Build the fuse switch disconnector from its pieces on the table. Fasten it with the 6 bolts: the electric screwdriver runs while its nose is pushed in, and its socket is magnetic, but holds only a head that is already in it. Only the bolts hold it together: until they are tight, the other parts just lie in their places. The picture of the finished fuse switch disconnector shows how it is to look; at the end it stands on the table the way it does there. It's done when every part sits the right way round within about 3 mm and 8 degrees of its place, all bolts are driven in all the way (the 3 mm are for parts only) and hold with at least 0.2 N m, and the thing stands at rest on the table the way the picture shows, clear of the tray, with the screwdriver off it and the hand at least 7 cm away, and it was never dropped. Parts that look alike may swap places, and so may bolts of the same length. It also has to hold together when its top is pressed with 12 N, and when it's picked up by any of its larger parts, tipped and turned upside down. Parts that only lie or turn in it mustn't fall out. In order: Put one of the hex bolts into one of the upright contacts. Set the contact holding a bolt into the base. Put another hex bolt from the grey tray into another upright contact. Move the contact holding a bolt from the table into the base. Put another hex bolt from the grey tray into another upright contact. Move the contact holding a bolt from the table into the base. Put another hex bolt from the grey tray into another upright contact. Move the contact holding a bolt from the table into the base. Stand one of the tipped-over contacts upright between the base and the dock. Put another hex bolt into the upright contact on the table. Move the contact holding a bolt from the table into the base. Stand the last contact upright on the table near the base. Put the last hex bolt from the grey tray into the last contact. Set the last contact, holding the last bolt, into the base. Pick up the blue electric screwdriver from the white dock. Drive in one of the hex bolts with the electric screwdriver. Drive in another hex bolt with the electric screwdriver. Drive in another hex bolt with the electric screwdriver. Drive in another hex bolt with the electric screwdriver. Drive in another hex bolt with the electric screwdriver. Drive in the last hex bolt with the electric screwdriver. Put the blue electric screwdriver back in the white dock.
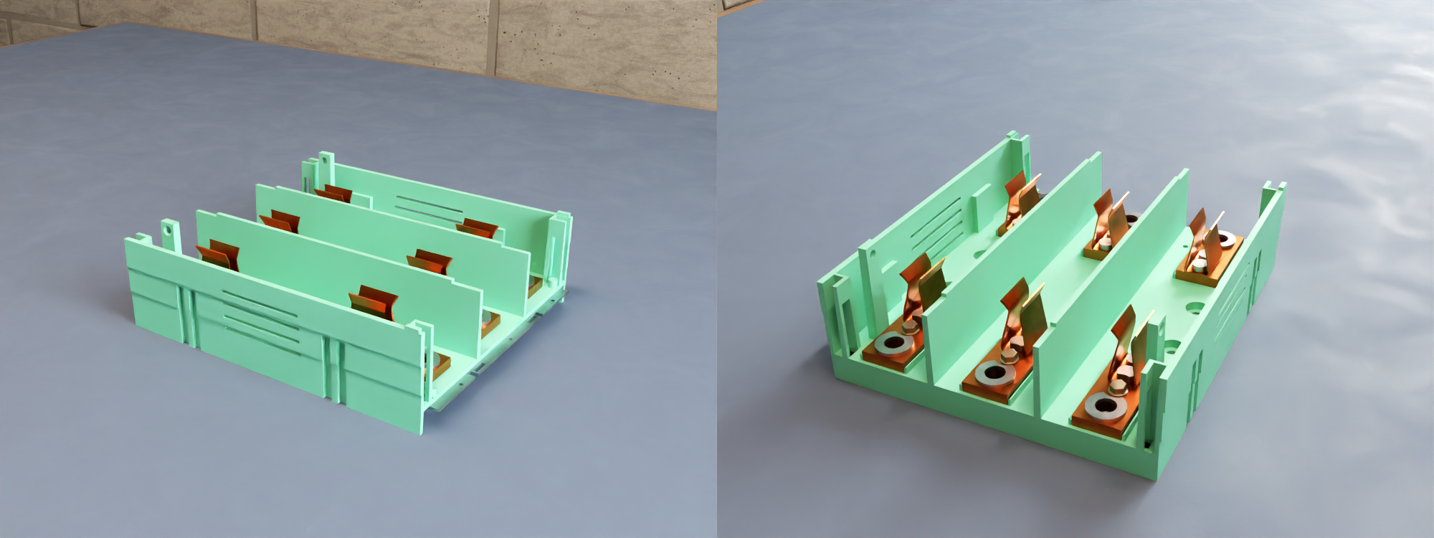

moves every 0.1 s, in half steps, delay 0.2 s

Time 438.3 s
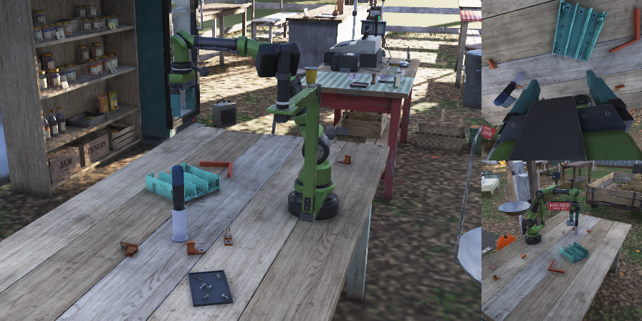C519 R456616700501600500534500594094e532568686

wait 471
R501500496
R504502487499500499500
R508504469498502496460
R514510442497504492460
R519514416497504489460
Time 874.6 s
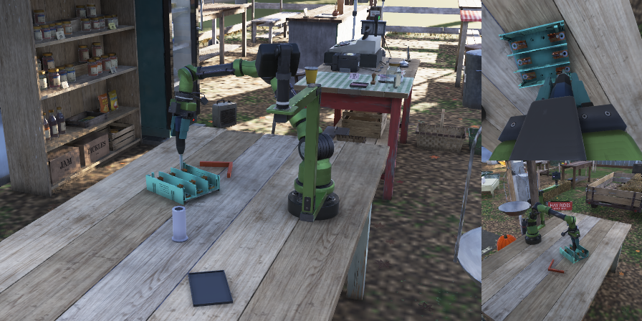C519 R446650743484597483427500568037e528586725

hold
R500508500
hold
R500508500
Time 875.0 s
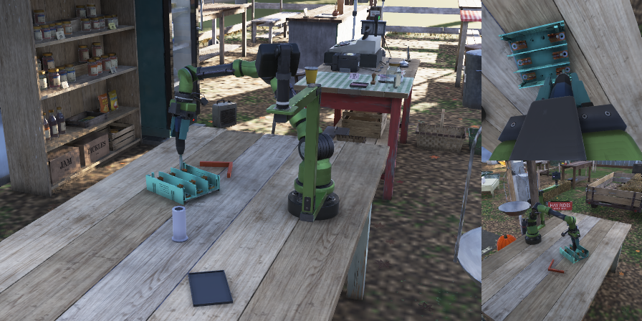C519 R446650743484597483427500568037e528586725

hold
hold
R500508500
hold
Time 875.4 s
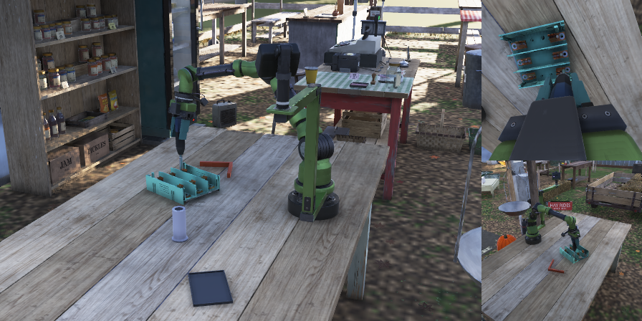C519 R446651743484597483427500568037e528586725

hold
hold
hold
hold
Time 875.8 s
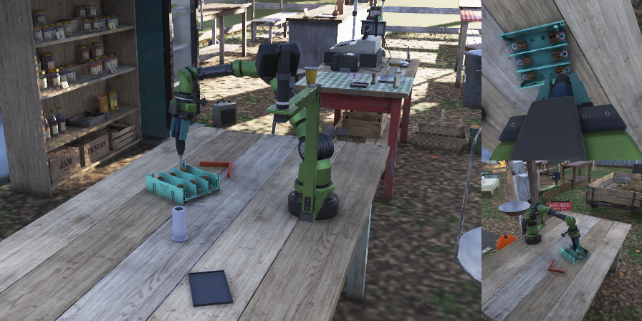C519 R446651743484597483427500568037e528586725

hold
hold
hold
hold
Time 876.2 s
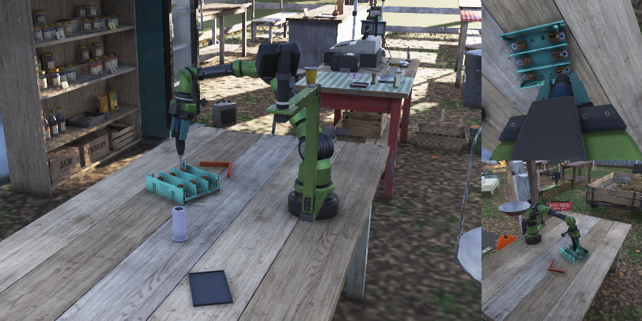C519 R446651743484597483427500568037e528586725

hold
R500508500
hold
R500508500
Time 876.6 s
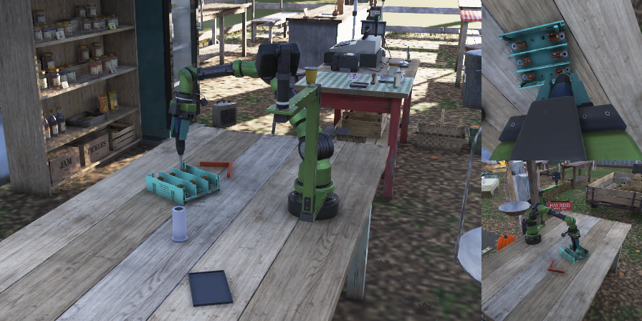C519 R446651743484597482427500568037e528586725

R500508500
hold
hold
R500508500
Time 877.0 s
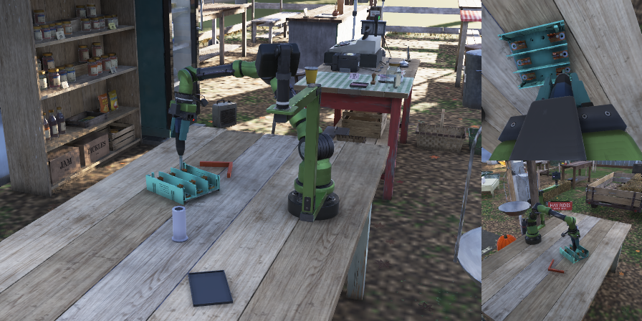C519 R446651743484597482427500568037e528586726

hold
R500508500
R500508500
R500510500
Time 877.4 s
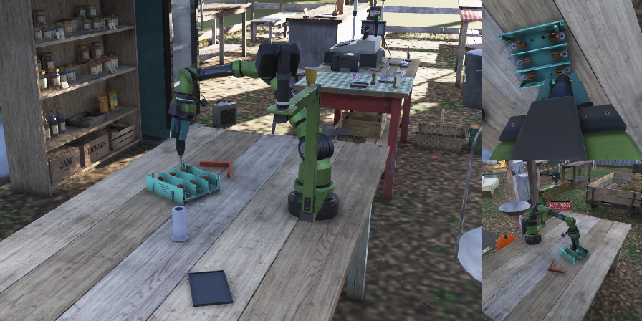C519 R446651743484597482427500568037e528587726

hold
hold
hold
hold
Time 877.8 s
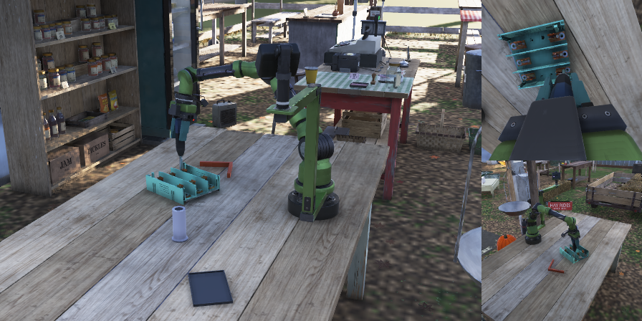C519 R446652743484597482427500568037e528587726

hold
R500508500
hold
hold
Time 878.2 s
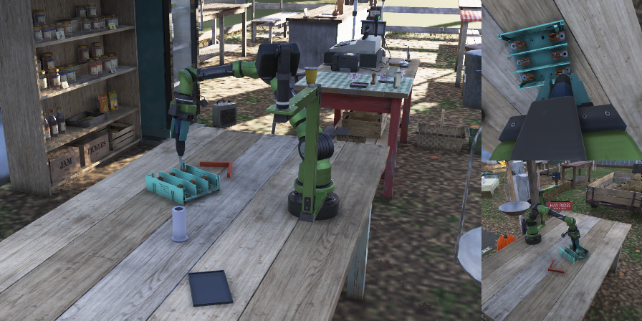C519 R446652743484597482427500568037e528587726

R500508500
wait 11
R500502500
R500492500
R499476501
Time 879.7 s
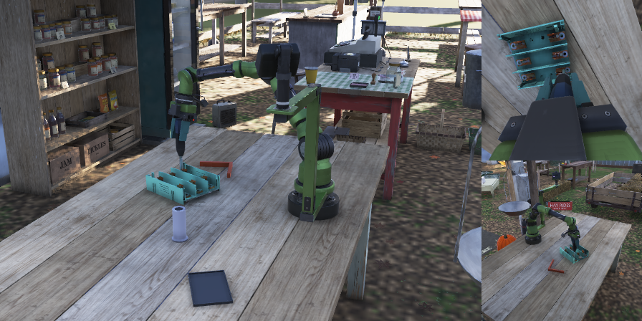C519 R446652743484597482427500568037e528587726

R499458501
R499442501
R497442500
R491450492
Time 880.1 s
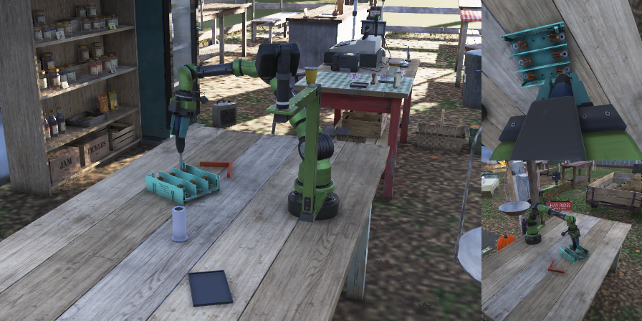C519 R446647743484597482427500568037e528586725

R484458479
R472472468
R464488457
R467500460
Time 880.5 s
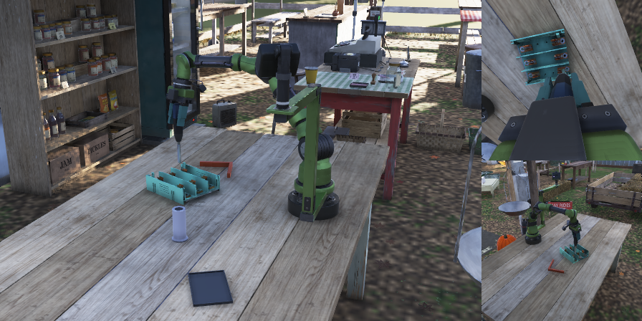C519 R444637741484597482427500568037e525585722

R474504472
R484506485
R494508494
hold
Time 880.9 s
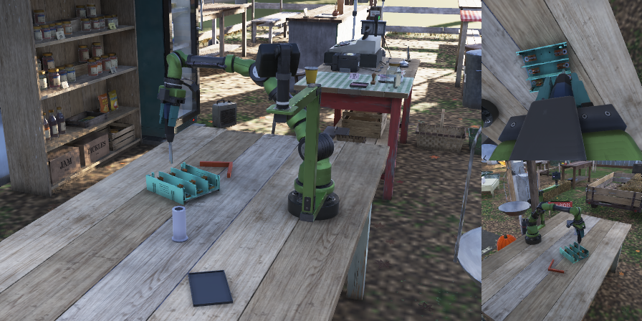C519 R437636733484597483427500568037e520587719

hold
R501498499
hold
R500498500
hold
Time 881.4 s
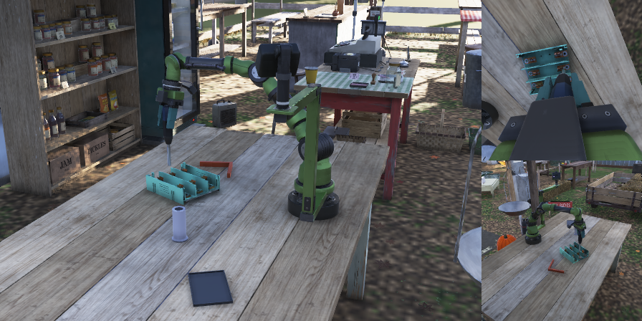C519 R436637732484597482427500568037e520587719

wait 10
R500506500
R499518501
R497530503
R499540501e502510516
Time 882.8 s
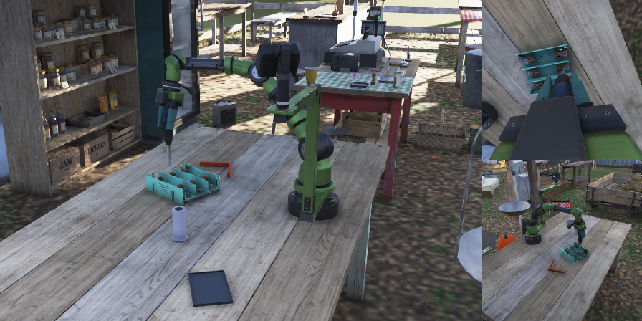C519 R436639732484597482427500568037e520587719

R500534500
R500524500
R500514500
R500508500
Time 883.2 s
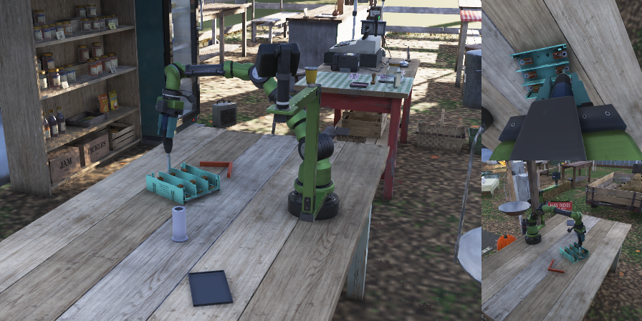C519 R436646733484597482427500568037e520589721

R500504500
R501502501
R503500500
hold
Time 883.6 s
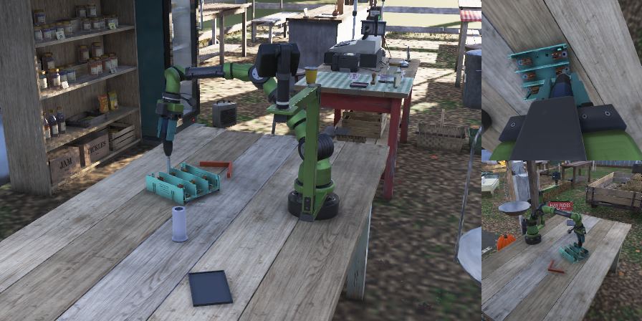C519 R436649733484597482427500568037e520589722

R501498499
R501498499
R501500499
R503500500
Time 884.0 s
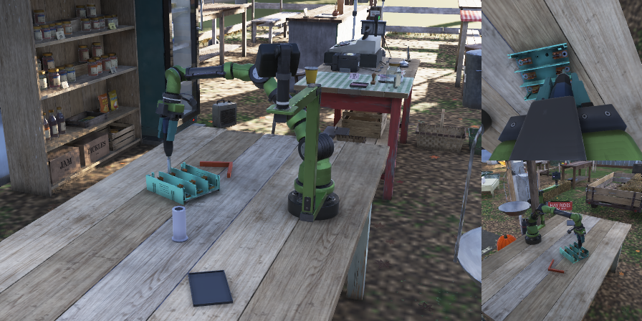C519 R436649733484597482427500568037e521589722

R503500500
R500502500
R500506500
R501510499
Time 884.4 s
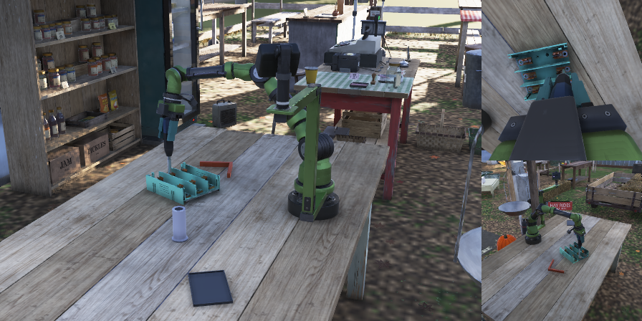C519 R436649732483597482427500568037e521589722

R501512499
R500512500
R500512500
hold
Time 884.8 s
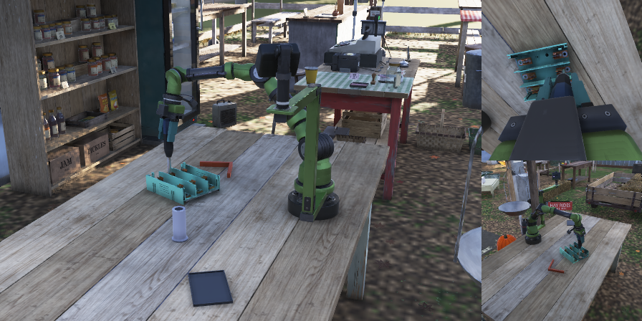C519 R436650732483597483427499568037e521589722

hold
R501510501
hold
R501512501
hold
R501512499
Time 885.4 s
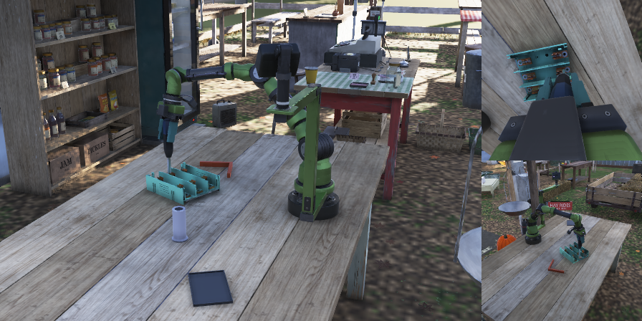C519 R436650732483597482427500568037e521589722

hold
hold
hold
hold
hold
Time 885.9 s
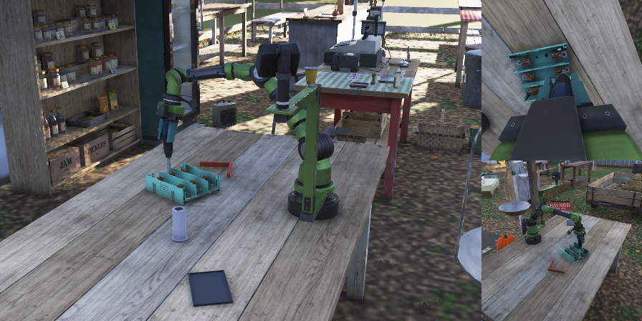C519 R436650732483597483427499568037e521589722

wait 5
R503506500
R504502498
R504498498
R504496498
R503494500
R500494500
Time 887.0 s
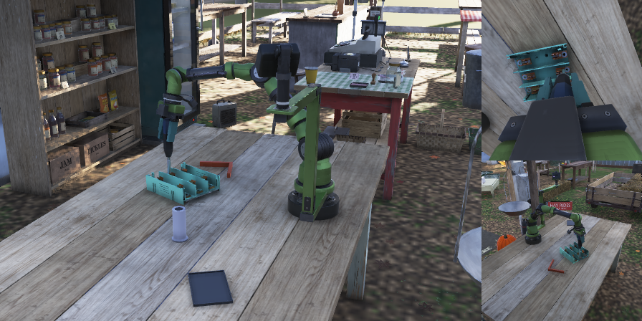C519 R436649732482597483427499568037e521588722

R497496500
R496498502
hold
R500500500
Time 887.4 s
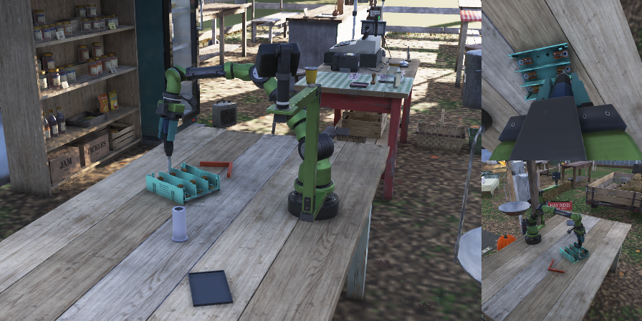C519 R436649732484597482427500568037e521589722

hold
hold
R503498500
hold
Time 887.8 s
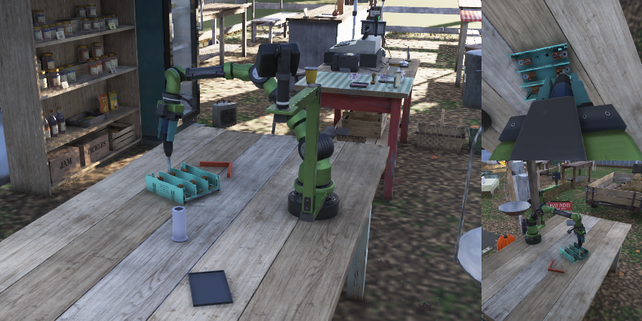C519 R436649732484597483427500568037e520589722

R501500499
R500502500
R500506500
R500508500
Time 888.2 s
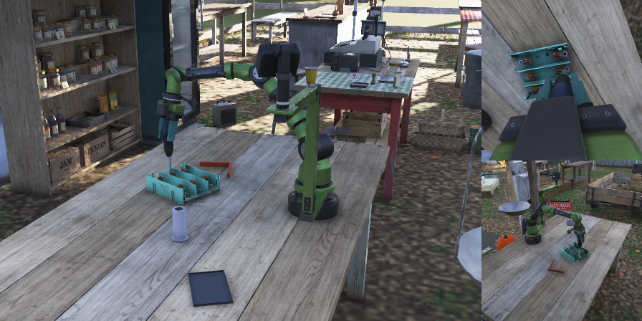C519 R436649732484597483427500568037e521589722

R501512499
R501512499
R501510499
R500508500
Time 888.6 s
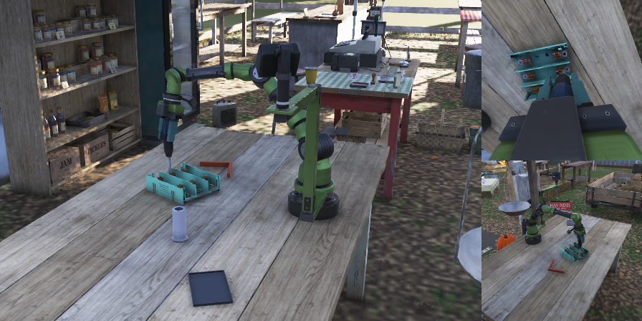C519 R436650732484597483427500568037e521589722

hold
R500508500
hold
hold
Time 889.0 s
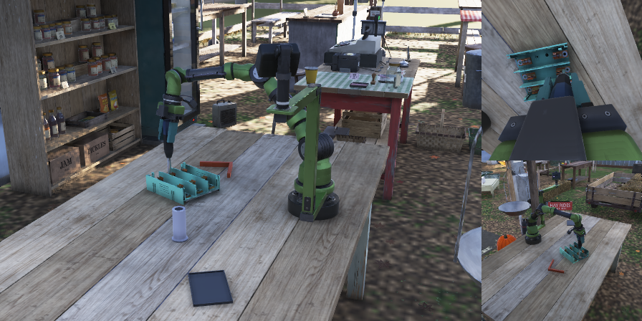C519 R436650732484597483427500568037e521589722

hold
R500508500
hold
R500508500
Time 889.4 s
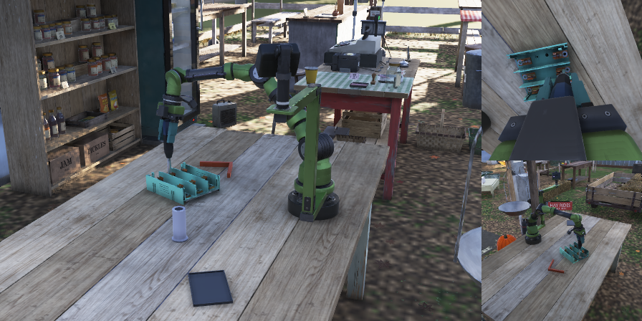C519 R436650732484597483427500568037e521589722

hold
R500508500
hold
hold
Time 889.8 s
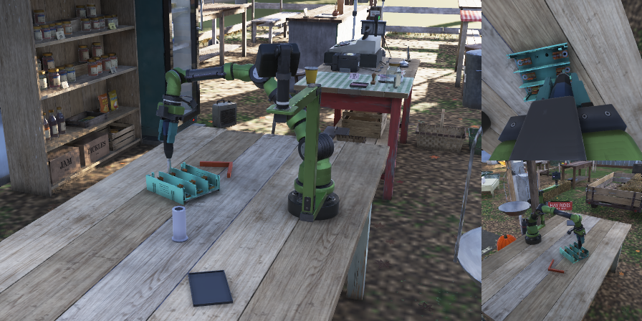C519 R436651732484597483427500568037e521589722

hold
hold
hold
hold
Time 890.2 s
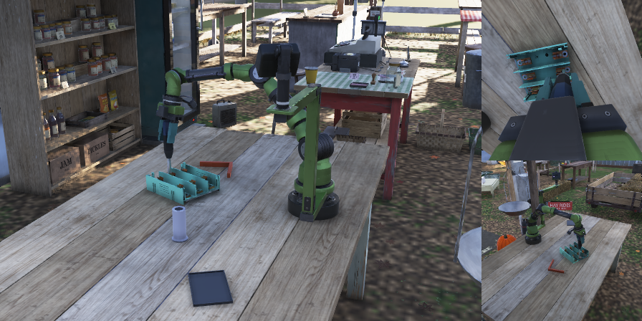C519 R436651732484597483427500568037e521589722

hold
hold
R500508500
hold
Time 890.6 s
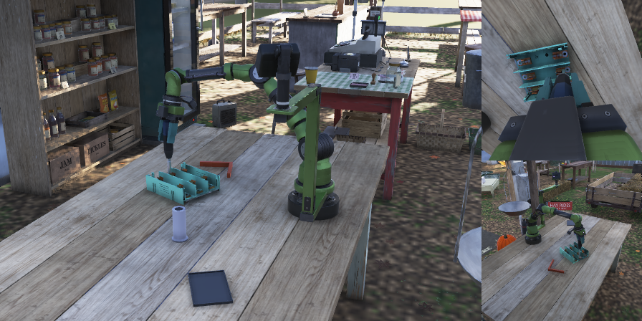C519 R436651732484597483427500568037e521589722

R500508500
hold
R500508500
hold
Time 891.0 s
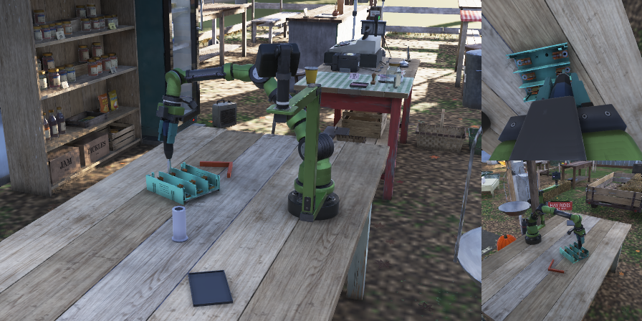C519 R436651732484597483427500568037e521589722

R501508501
hold
hold
R500508500
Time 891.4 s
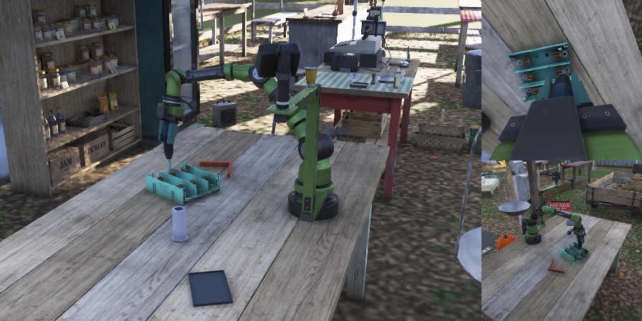C519 R436651732484597483427500568037e521589722

hold
hold
R500508500
hold
